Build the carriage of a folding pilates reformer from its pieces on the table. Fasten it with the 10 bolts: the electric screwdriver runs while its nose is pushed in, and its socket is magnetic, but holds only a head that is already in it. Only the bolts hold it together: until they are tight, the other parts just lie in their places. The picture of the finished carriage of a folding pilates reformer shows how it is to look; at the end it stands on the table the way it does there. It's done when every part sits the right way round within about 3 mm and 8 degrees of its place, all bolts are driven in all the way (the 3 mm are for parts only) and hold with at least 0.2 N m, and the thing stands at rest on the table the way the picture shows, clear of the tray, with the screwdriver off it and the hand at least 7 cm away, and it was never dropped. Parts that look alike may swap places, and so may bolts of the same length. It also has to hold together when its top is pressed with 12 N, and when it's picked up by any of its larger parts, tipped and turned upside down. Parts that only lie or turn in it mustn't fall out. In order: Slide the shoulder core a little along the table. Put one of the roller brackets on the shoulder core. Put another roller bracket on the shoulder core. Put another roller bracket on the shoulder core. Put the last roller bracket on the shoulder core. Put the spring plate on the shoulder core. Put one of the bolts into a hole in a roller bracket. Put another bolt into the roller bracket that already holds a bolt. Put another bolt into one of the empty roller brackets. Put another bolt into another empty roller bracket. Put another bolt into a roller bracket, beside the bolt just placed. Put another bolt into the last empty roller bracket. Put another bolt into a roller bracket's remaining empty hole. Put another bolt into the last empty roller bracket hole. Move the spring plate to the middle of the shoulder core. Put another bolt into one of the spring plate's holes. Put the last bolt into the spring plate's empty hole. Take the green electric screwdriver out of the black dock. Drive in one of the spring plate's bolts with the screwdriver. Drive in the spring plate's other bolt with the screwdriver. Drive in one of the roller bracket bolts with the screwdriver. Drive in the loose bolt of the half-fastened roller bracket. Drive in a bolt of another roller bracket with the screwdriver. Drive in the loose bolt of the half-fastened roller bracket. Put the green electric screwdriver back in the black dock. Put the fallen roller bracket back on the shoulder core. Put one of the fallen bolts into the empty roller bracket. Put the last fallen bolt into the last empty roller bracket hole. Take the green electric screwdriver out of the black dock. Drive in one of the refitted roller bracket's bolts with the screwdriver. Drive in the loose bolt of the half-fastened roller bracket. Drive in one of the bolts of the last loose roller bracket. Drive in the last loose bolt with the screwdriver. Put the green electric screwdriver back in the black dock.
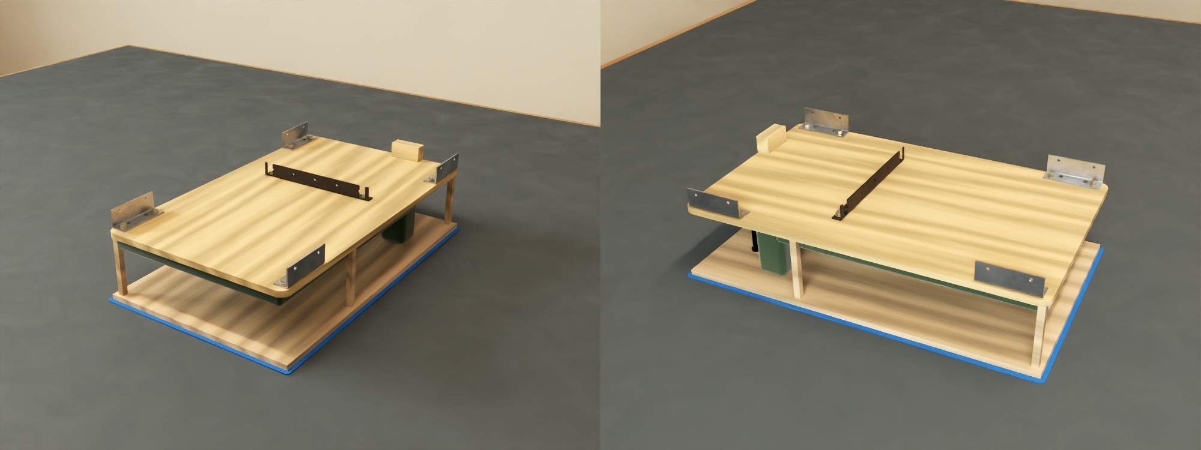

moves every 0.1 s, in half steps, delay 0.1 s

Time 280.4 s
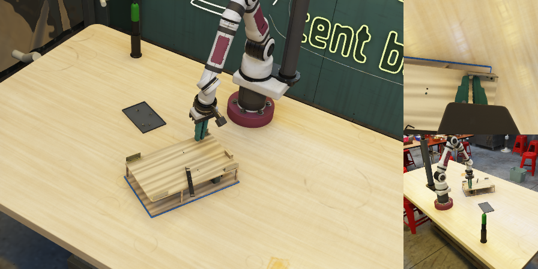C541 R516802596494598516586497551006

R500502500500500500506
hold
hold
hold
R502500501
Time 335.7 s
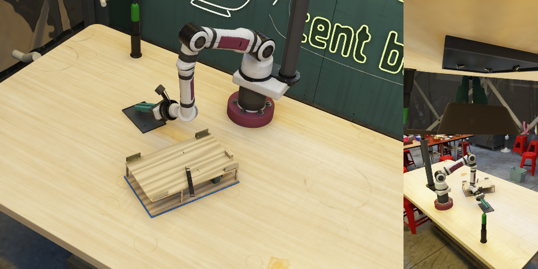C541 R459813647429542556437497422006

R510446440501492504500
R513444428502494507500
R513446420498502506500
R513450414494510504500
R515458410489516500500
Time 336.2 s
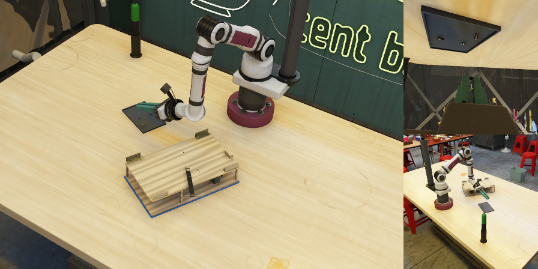C541 R462799630425540553439493421006

R515464408484520498500
R516470406475524493500
R515476403470524487500
R516484400464524483500
R518488400461524478500
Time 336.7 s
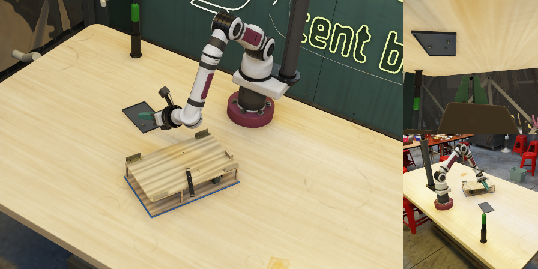C541 R466790606439554558424484437006

R518492400459520473500
R516496400457518470500
R514500399456514468500
R515502397455510465500
R517506398453508464500
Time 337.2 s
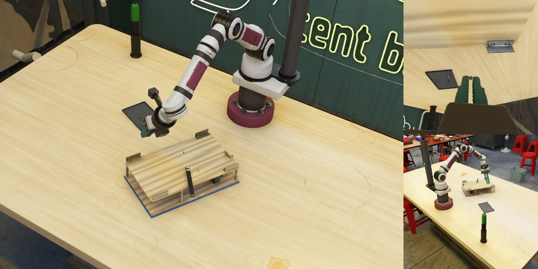C541 R470789581466584542411486457006

R517508398453504464500
R515510397453500464500
R515508397453496464500
R515508397454494469500
R514508399457492477500
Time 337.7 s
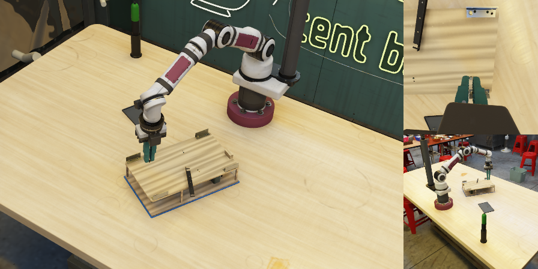C541 R474791556496600506408499461006

R514512401465488486500
R514514407473488493500
R511520427482490498500
R508524452489494500500
R502524475
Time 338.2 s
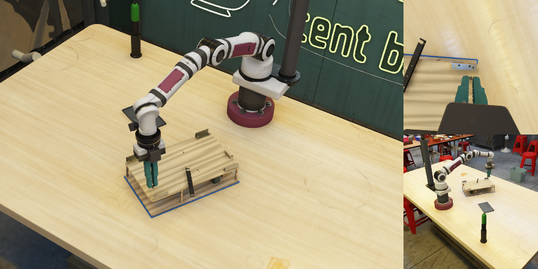C541 R478795535507598484412498453006

R501518490
R501512496500498500500
R501510498
R500508500500500500500
R500506500
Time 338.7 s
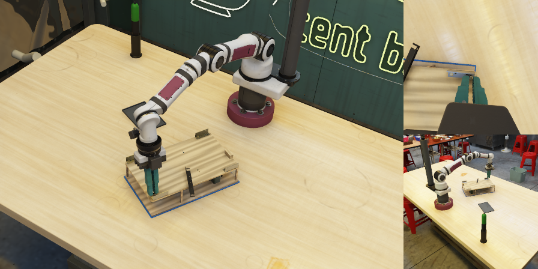C541 R478799532507598483413497451006

R498504499
R500506500
hold
hold
hold
hold
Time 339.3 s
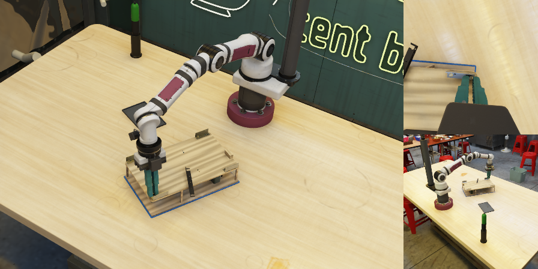C541 R478800532507598482412497452006

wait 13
R500504500496502499500
R500508500494504498500
R500508500
R500506500
R500504500
R500504500
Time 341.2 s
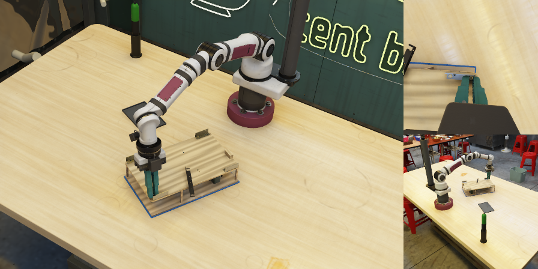C541 R478802532507598480412497453006

hold
hold
hold
hold
hold
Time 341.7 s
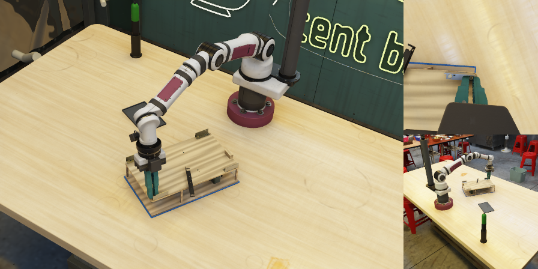C541 R478802532507598480412497453006

hold
hold
hold
R500502500500500500514
R500502500500500500505
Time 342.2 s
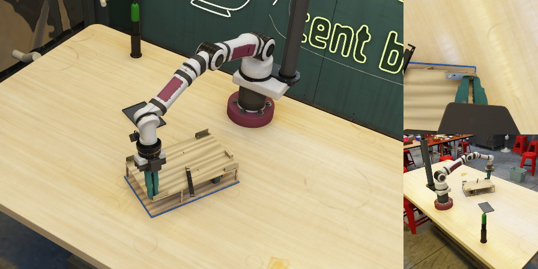C541 R478802532507598480412497453006

hold
hold
hold
hold
hold
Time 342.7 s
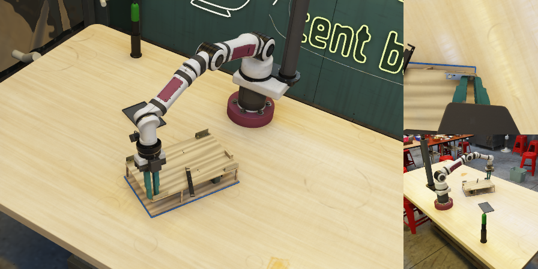C541 R478802532507598480412497453011

R499498502
R499494502
R499492502
R499490504
R497488503
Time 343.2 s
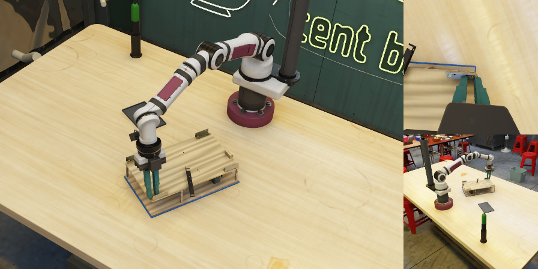C541 R478801532507598480412497453011

R497488503
hold
hold
hold
hold
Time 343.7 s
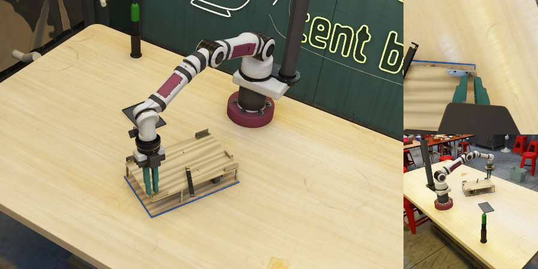C541 R478799533507598480412497453011

hold
hold
hold
hold
hold
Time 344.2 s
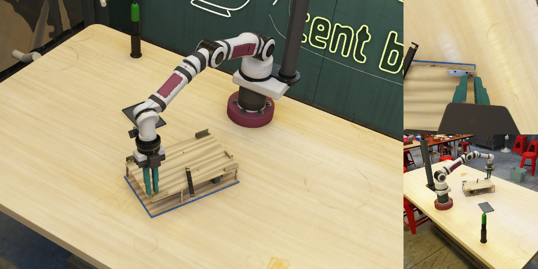C541 R478799533507598480412497453011

hold
hold
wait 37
R499498502
R499488504
R497480514
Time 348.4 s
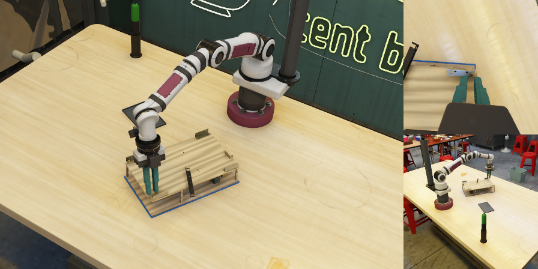C541 R478799533507598480412497453011

R494474540504502499500
R489472568509502499500
R484472588517504500500
R483476598528508499500
R483478602536510500500
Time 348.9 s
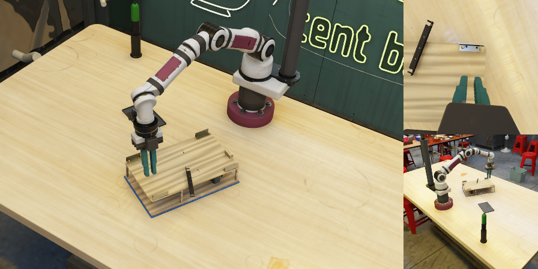C541 R475792548507599487410500456011

R485482603542512500500
R484486605546514501500
R482488606545514503500
R482490606545514503500
R484494605547514506500
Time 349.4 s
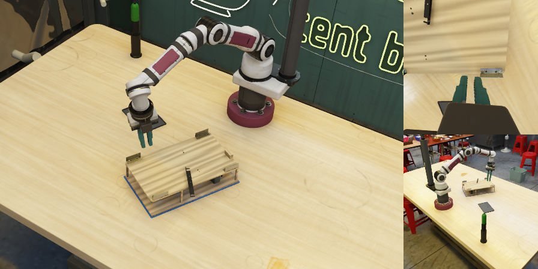C541 R471788575506598521406512469011

R484500605547512506500
R482504604546512508500
R482510604548512508500
R481516602547510510500
R484522600545510510500
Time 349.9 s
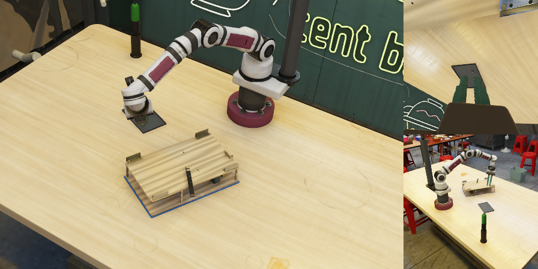C541 R466789601505582557402515486011

R484528598545510511500
R484536594547508512500
R483546590544508513500
R485554586538506511500
R487560580533504509500
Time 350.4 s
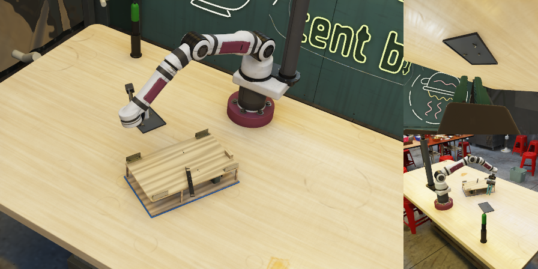C541 R462798625504556583400508499011

R487564572523502508500
R490560558513500505500
R494548536
R497536516
R499524504
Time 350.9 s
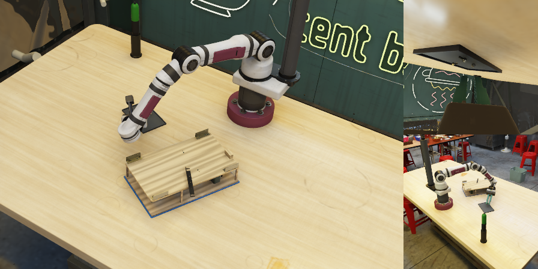C541 R460812639503543590400505502011

R499514502499500502500
R500506500
hold
hold
hold
hold
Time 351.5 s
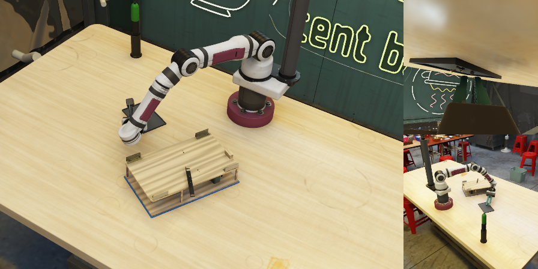C541 R460815639503544590400504502011

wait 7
R500502500500498500500
R498504499503492499500
R498508499503488499500
R500508500
R500506500
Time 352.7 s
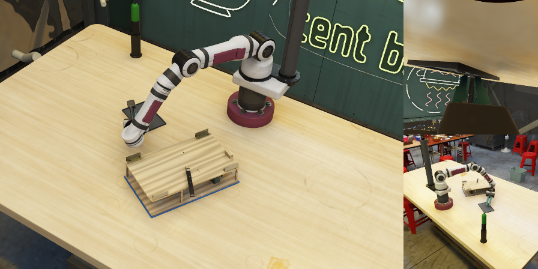C541 R460816639498543590400504496011

R500504500
R499504502
hold
hold
R500500500500500500489
hold
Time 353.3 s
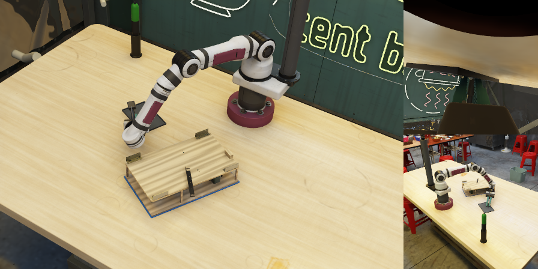C541 R460817639498543590400504496011

hold
hold
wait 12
R500498500
R500494500
R500490500
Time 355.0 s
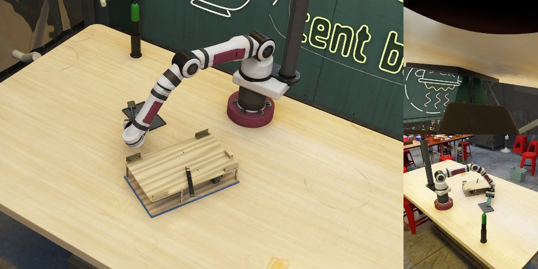C541 R460816639498543590400504496006

R501488498
R503484499
R508474496499502504500
R519458488495506513500
R532446482489512524500
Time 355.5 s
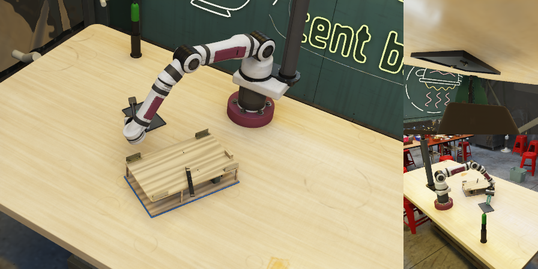C541 R461811638498544590400502496006

R540444478484522539500
R541450479479530548500
R540460478478534551500
R537466479476536551500
R537470479476538549500
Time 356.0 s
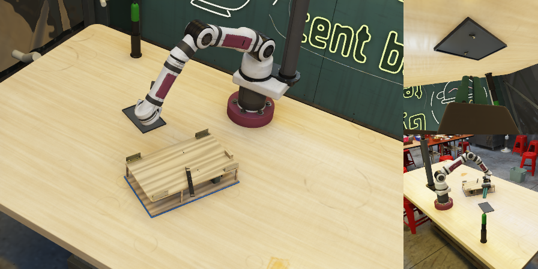C541 R471798633496557582408465520006

R540472478477538547500
R540476476478540545500
R541480474476544545500
R543484475475546542500
R543488473475546542500
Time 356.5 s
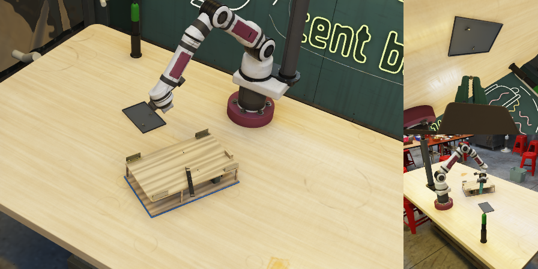C541 R482792628495572570442441557006

R544490471475548540500
R544494471475550536500
R544496471474552533500
R543498468474552533500
R543498468474554531500
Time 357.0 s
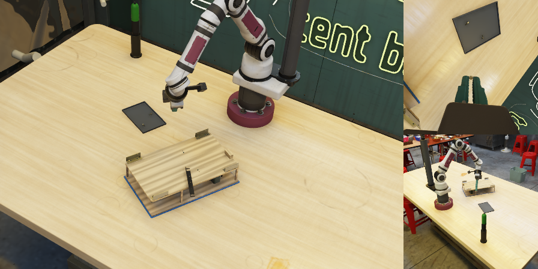C541 R495790621495584554494446584006

R543500468473554529500
R543502468474556527500
R543504468475556523500
R542506470474558520500
R541506468472558520500
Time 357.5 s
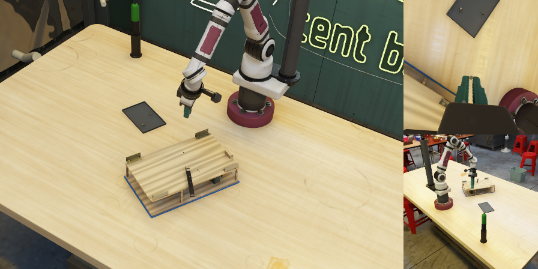C541 R506791613494593537547470583006

R542506466473558518500
R547506463474556514500
R558510461475552510500
R561514460481542506500
R543522473489526502500
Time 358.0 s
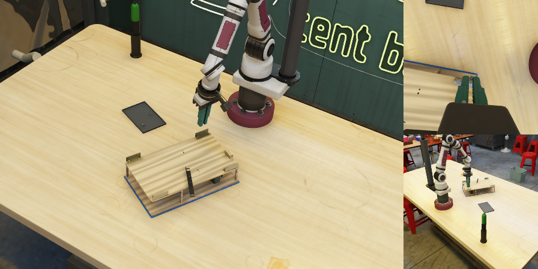C541 R519793603493598519584495555006

R524528487
R509524499496502499500
R502516501
R497512501
R498508499
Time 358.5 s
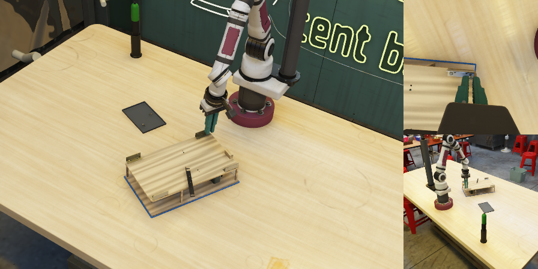C541 R524799601495599515587497548006

R500506500
R500504500
R500504500
hold
R500502500
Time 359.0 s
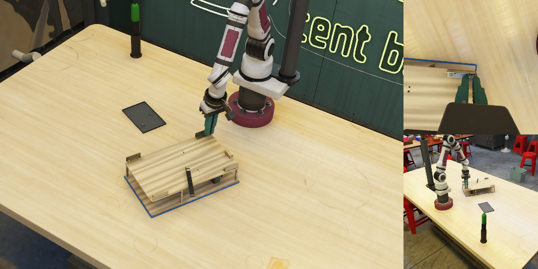C541 R523800601494599515587497549006

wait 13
R500502500
R500506500498498499500
R500508500498496499500
R500506500
R500504500
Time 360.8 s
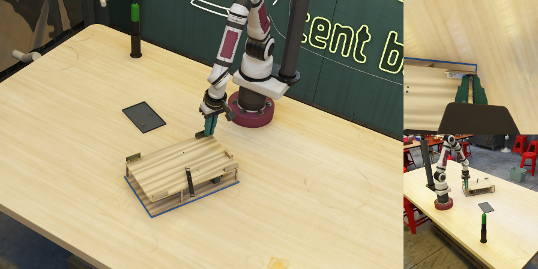C541 R523802601495599514587498550006

R500504500
R500504500
hold
R500502500
hold
hold
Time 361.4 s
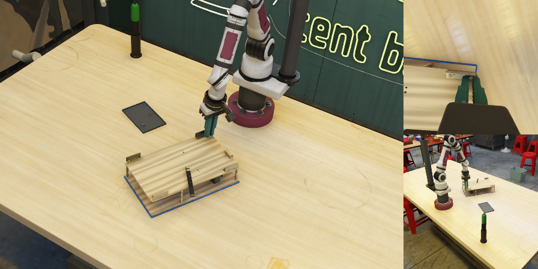C541 R523802601494599514587498550006

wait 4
R500502500500500500514
R500502500500500500506
hold
hold
R500500500
R500498500
R500494500
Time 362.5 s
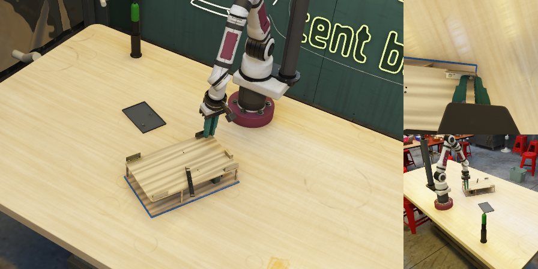C541 R523802601494599514586498550012

R501492498
R501490496
R502488494
R503490497
hold
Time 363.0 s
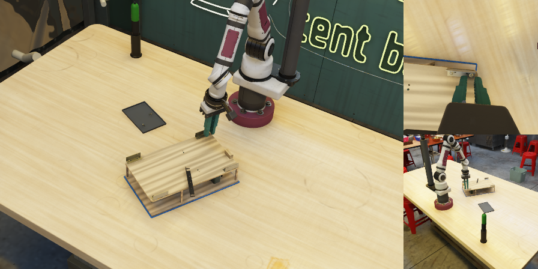C541 R524800600494599514587498550012

hold
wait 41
R500498500
R499488497
R498480489500502500505
R489474464498504499500
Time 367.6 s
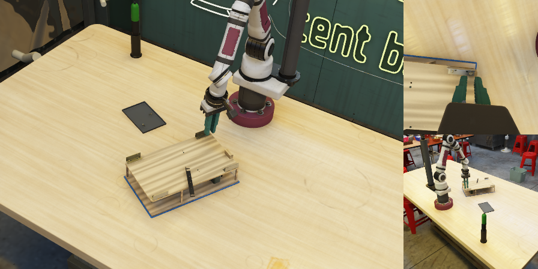C541 R524798600494599514587498550012

R482472436496510499500
R477478415494518500500
R474486404490526499500
R474492400488528498500
R474496400488528498500
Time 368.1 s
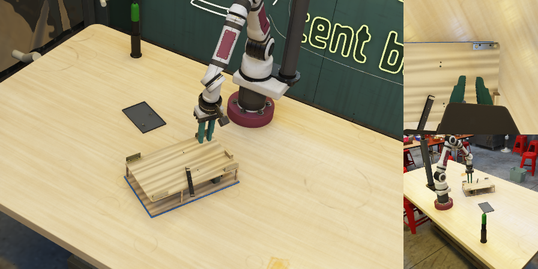C541 R519792580497599510593499536017

R472502399488528498500
R472508399488528498500
R474512406490524499500
R476516417492518499500
R483524445494510500500
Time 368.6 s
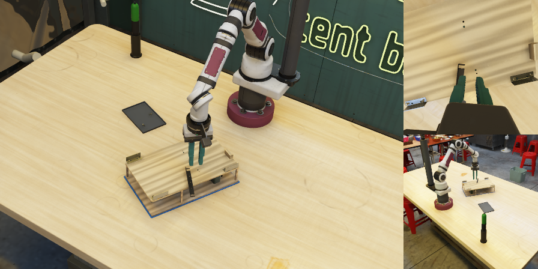C541 R512794555501600503599498514017

R491526471
R495522490
R497514497
hold
R500502500
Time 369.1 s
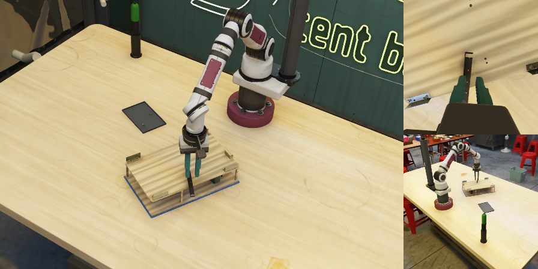C541 R510799550501600501599499511017

hold
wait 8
R500502500
R500506500
R499510502
R499508502
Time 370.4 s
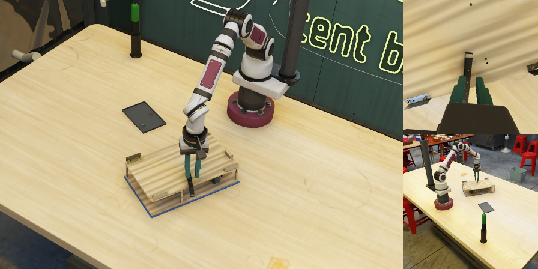C541 R510799550501600501599499511017

R500506500
R498504499
R496504499
R494504500
R496504501
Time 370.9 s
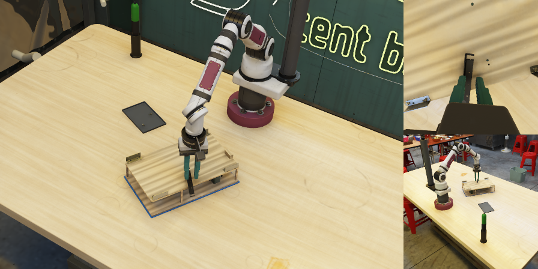C541 R509801550501600501599499511017

R496504499
R496504499
hold
R500502500
R502502501
